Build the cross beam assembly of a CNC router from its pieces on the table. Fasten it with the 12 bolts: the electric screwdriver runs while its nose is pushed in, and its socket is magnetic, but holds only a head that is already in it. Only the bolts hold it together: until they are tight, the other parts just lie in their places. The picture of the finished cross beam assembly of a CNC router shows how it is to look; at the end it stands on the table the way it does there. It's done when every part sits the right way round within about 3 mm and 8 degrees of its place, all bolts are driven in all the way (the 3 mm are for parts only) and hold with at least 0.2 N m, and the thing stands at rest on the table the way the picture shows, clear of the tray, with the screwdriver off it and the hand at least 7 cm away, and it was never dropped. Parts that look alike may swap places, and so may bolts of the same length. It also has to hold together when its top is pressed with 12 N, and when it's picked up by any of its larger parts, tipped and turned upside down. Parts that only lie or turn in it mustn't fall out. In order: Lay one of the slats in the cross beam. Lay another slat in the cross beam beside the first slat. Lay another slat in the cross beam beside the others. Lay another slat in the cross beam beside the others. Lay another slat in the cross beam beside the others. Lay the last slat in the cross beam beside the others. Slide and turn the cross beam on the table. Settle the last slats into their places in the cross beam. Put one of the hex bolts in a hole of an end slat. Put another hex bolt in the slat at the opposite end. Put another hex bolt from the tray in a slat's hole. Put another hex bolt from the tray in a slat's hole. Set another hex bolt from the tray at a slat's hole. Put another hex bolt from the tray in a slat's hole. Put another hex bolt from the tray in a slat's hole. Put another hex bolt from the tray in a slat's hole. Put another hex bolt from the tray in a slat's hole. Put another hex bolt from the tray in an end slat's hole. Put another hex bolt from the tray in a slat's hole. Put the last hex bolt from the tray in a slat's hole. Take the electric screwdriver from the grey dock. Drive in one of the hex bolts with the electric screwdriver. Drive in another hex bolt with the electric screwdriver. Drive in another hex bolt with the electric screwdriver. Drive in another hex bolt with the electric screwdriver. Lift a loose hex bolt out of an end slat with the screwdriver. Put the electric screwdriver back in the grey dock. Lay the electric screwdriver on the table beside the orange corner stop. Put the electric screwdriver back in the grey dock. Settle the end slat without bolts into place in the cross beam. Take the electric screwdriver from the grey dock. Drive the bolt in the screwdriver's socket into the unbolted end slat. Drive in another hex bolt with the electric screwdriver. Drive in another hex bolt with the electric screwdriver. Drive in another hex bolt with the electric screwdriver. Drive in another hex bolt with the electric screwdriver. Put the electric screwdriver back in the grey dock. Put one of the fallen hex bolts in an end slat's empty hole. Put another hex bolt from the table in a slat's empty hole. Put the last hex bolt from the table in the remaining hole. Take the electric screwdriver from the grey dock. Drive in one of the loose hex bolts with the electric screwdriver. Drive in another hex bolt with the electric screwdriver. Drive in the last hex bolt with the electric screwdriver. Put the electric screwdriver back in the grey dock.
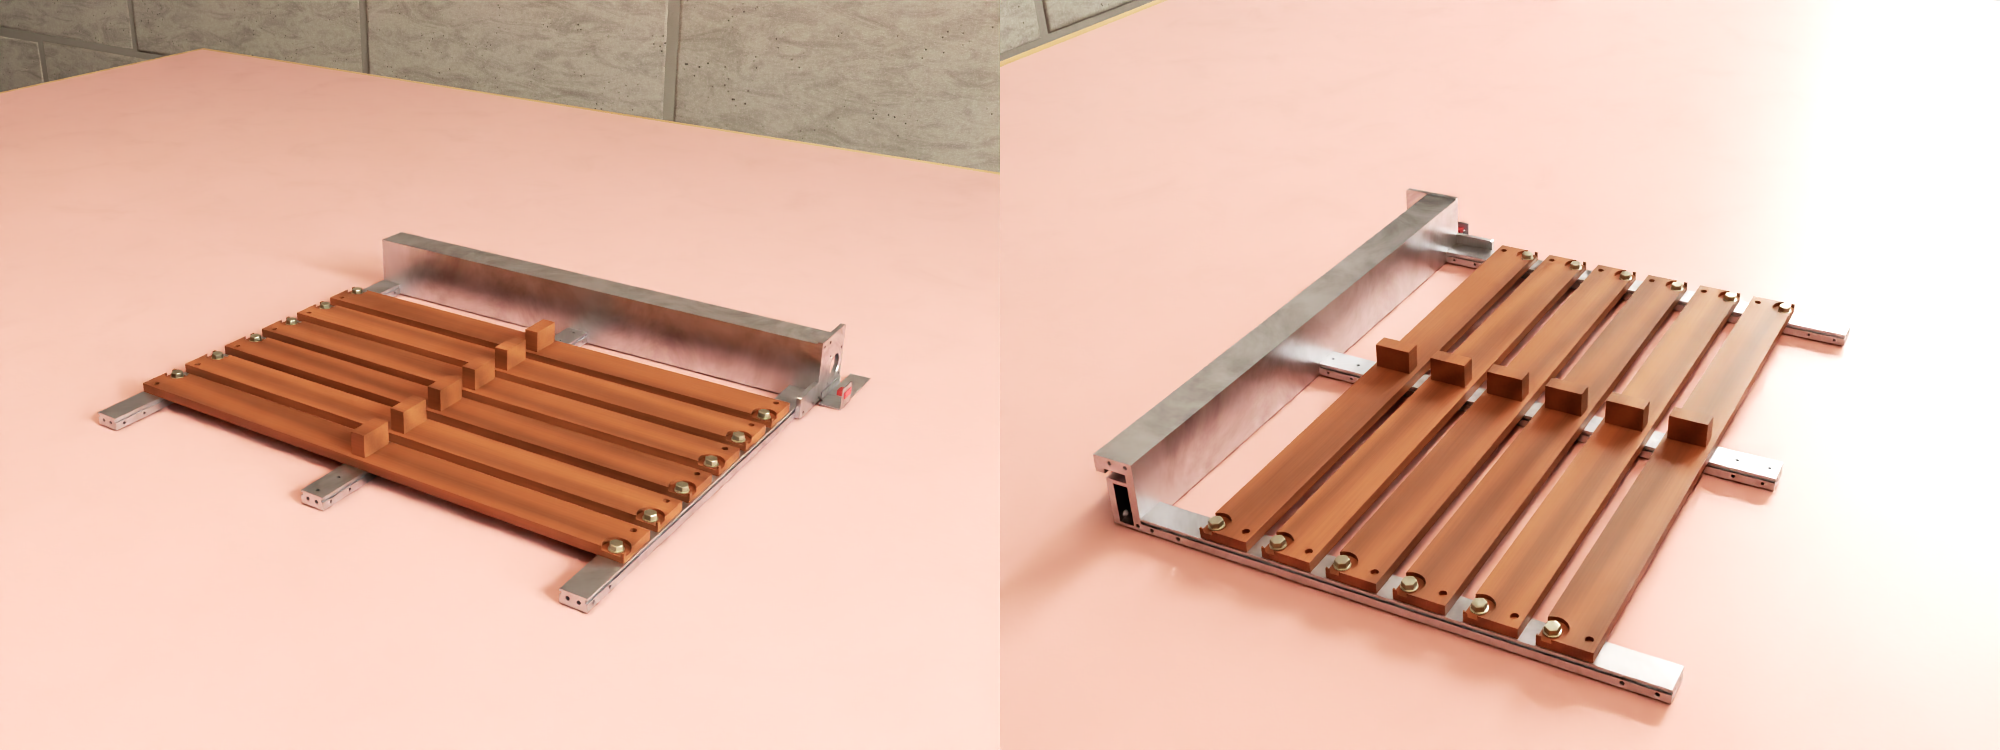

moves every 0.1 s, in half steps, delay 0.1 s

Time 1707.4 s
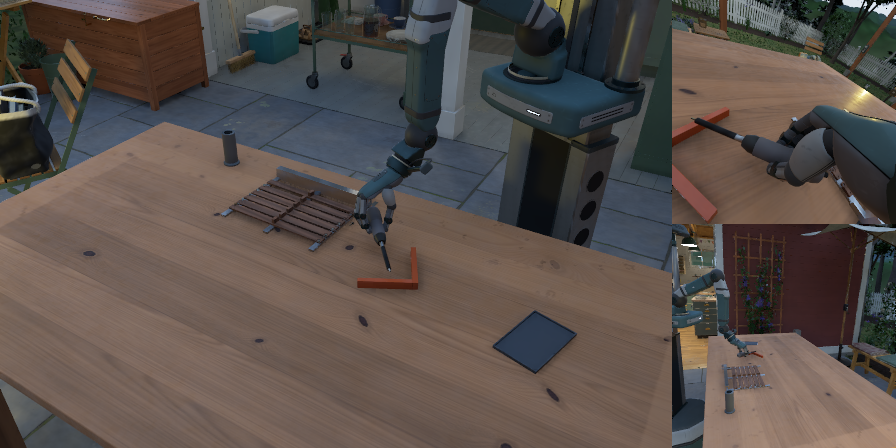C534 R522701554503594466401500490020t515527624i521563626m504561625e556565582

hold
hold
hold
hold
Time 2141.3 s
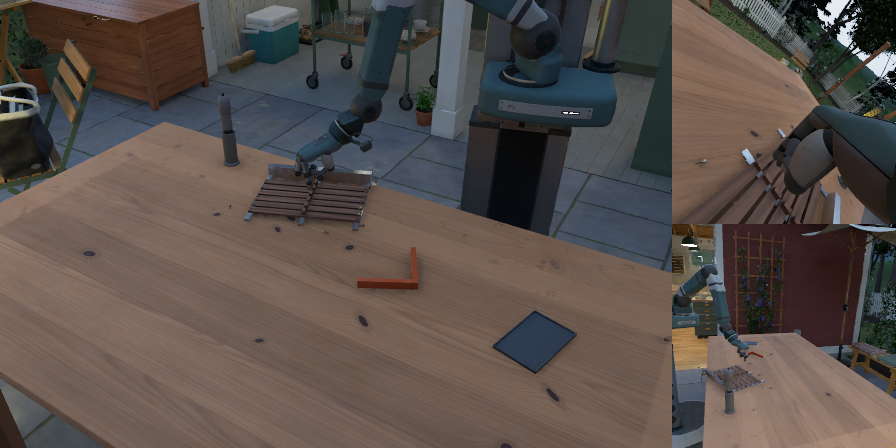C534 R484691584485599497403485481000t521544580i517547624m506544574e546560601

R517500457500490500500 B500500556
R519500460500490500500 B500500563
R518500465500492500500 B500500570
R518500470498494501500 B500500574
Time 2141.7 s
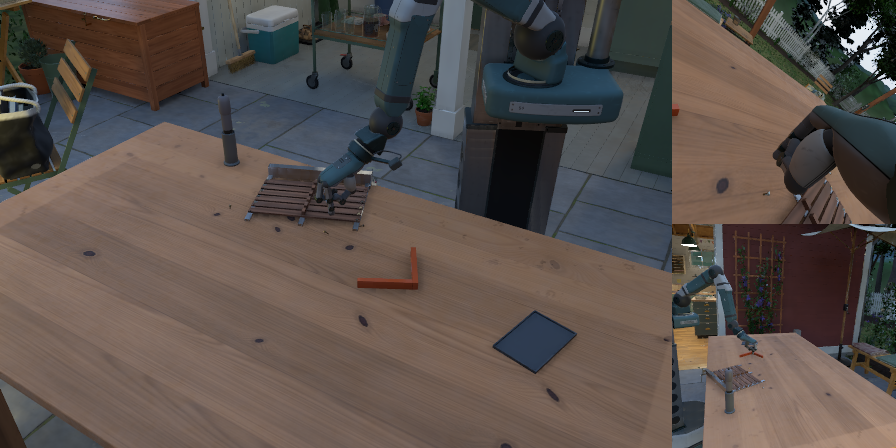C534 R499691552487599494411485458000t521544580i517547624m506544574e554559585

R514500476498496501500 B500500577
R512500484500496500500 B500500578
R509500491 B500500577
R504500498 B500500574
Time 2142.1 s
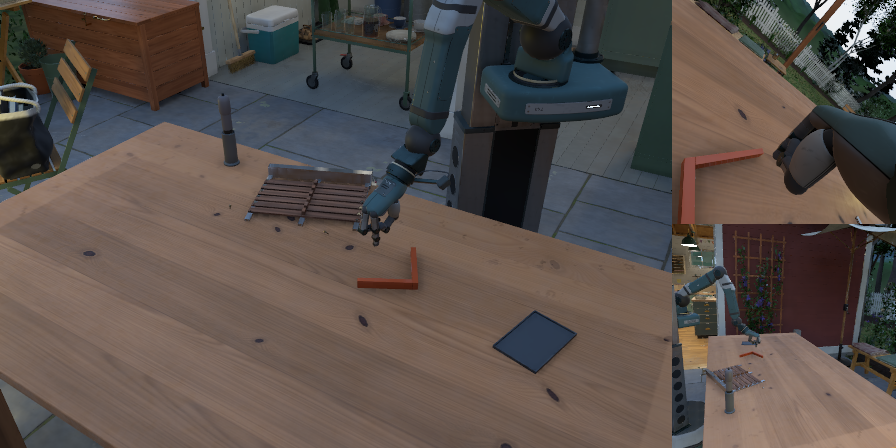C534 R523691522489599490425485435000t521544580i517547624m506544574e567559569

R496500505 B500500569
R489498508500504500500 B500500563
R482500512500506500500 B500500555
R475500516500506500500 B500500546
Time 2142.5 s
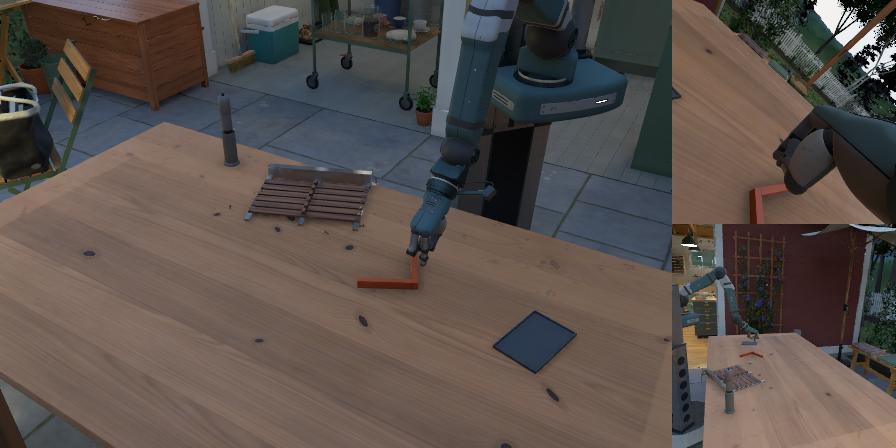C534 R545691506491599488439485422000t521544580i517547624m506544574e580559559

R469500519500508500500 B500500536
R464500522500508500500 B500500525
R460500524500510500500 B500500513
R457500525500510500500 B498500504
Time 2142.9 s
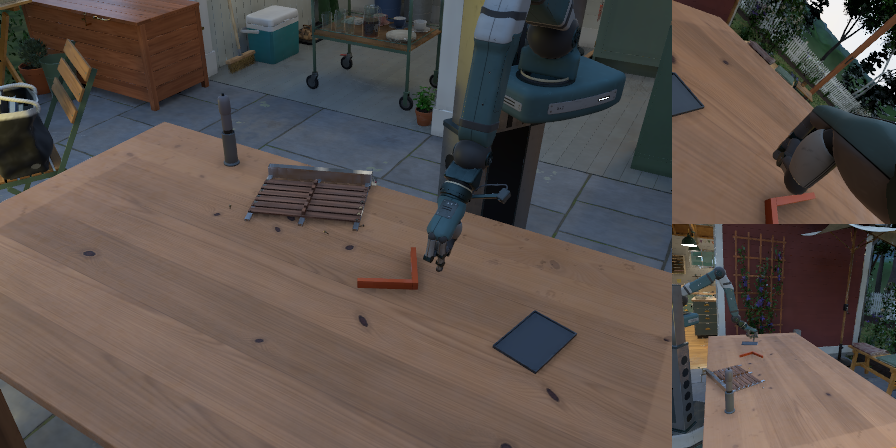C534 R551691503491599488442485420000t521544580i517547624m506544574e585559557

R460500524500508500500 B490500499
R471500518500506500500 B478500498
R483498514500504500500 B466500499
B457500499
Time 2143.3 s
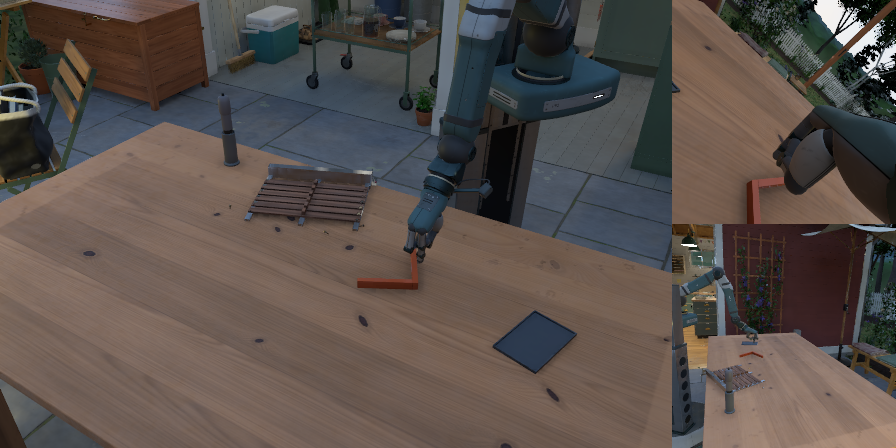C534 R541691513491599488437485424000t521544580i517547624m506544574e580560564

R497498504 B449500499
B442500498
B437500498
B434500499
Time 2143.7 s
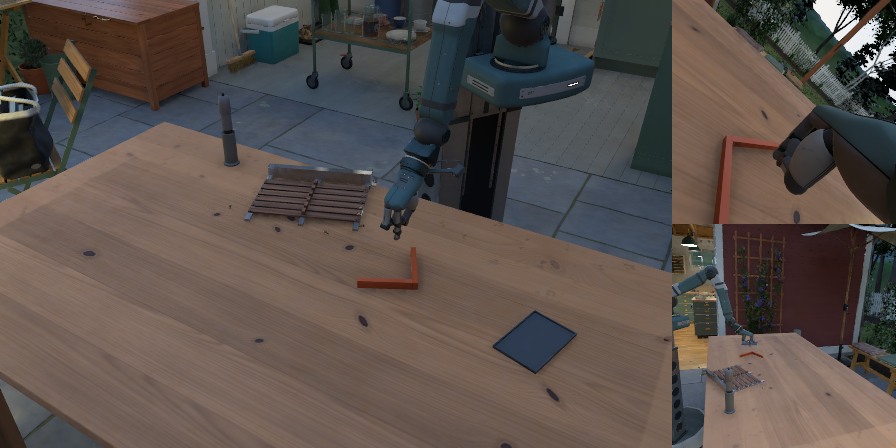C534 R530691534491599489437485424000t521544580i517547624m506544574e570560584

R500500500 B435500499
B437500499
B441500499
B448500499
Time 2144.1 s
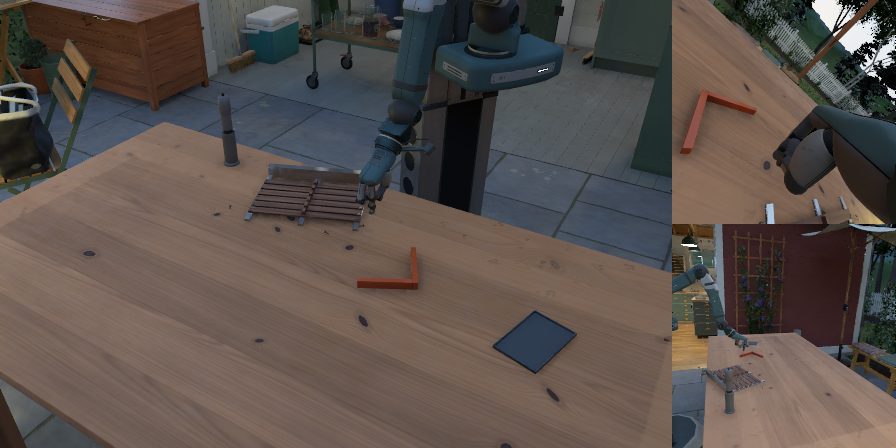C534 R518691560491599489437485424000t521544580i517547624m506544574e558560610

B456500499
B465500499
B476500499
R504500498 B488500500
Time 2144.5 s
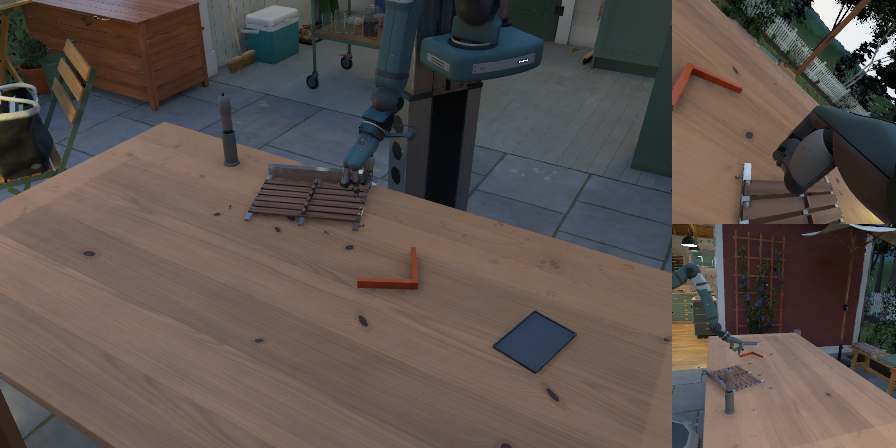C534 R510691577491599488436485424000t521544580i517547624m506544574e550560628

R503502496
hold
hold
hold
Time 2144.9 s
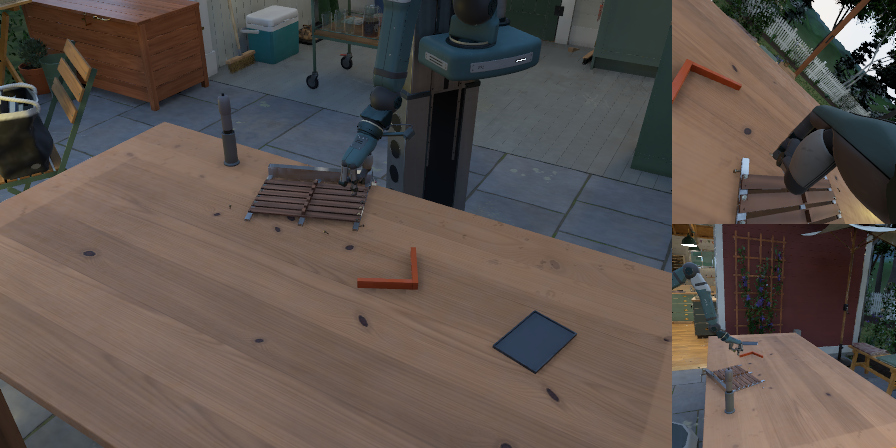C534 R510691578491599489436485424000t521544580i517547624m506544574e548560630

hold
hold
hold
hold
hold
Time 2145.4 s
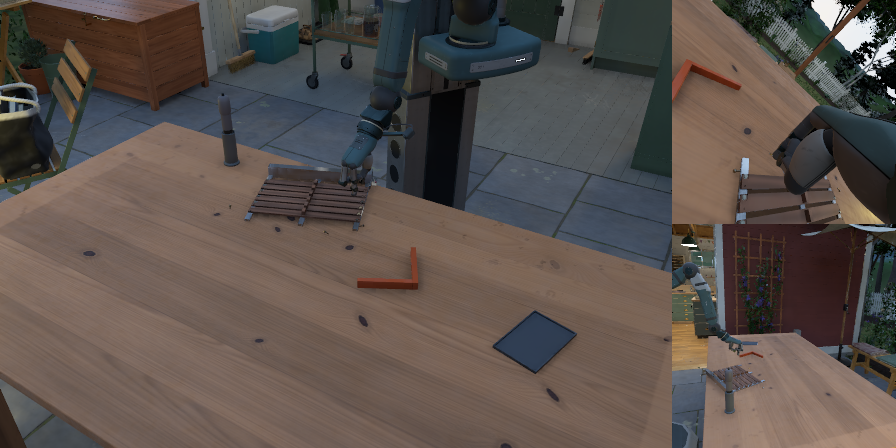C534 R510691578491599488436485424000t521544580i517547624m506544574e549560630

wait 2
R498506505
R497518515500502500500
R498530517
R499538510500502500500
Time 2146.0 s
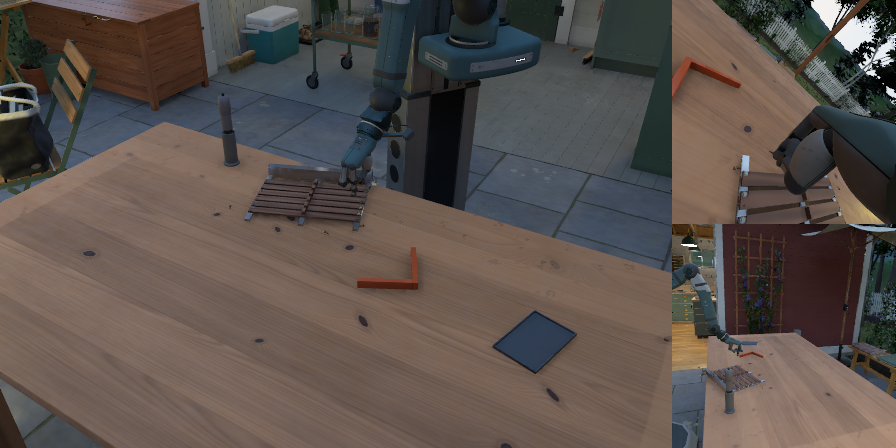C534 R509694580490599489436485425000t521544580i517547624m506544574e547562630

R497540504
R498534501
R498522501
hold
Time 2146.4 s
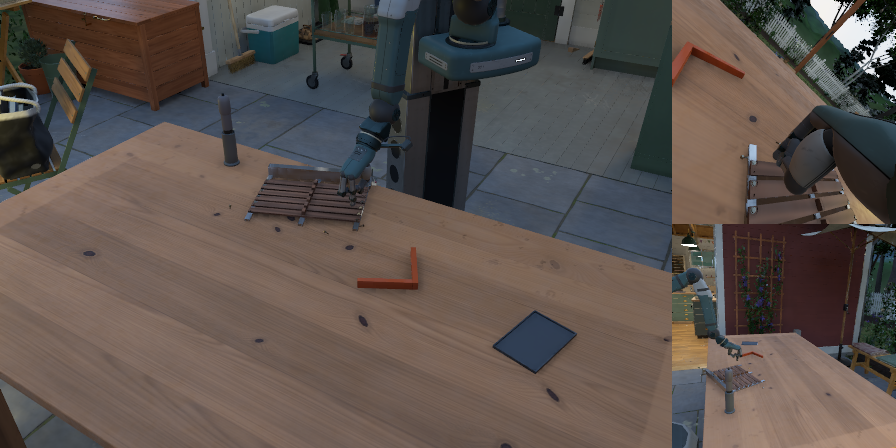C534 R509701581490599489435485425000t521544580i517547624m506544574e545568628

hold
hold
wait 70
R504506495500498500500
R515516485500496500500
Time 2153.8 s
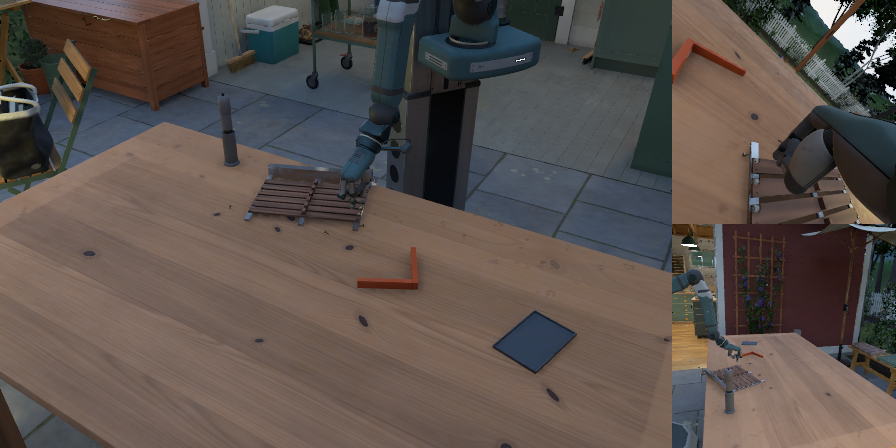C534 R509702581490599489435485425000t521544580i517547624m506544574e544569627

R521526480498494501500
R521530480498494501500
R517528486500494500500
R510522490
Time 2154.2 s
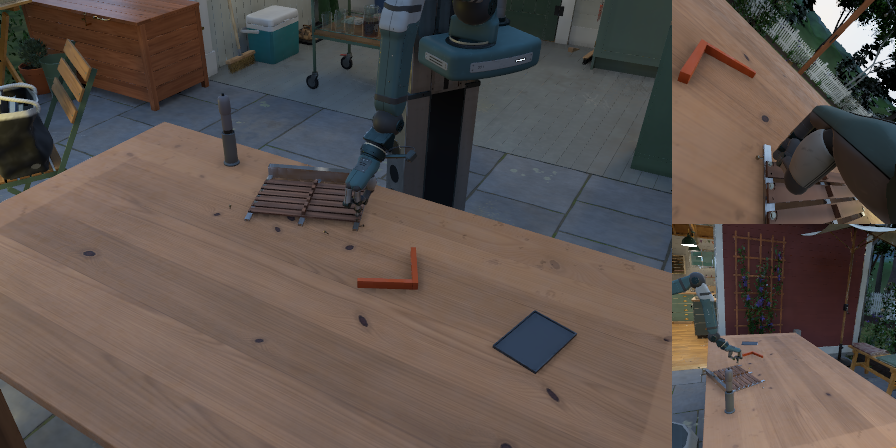C534 R512707577490599488438485423000t521544580i517547624m506544574e545573624

R504518495
R504510498
R504504500
R504500500
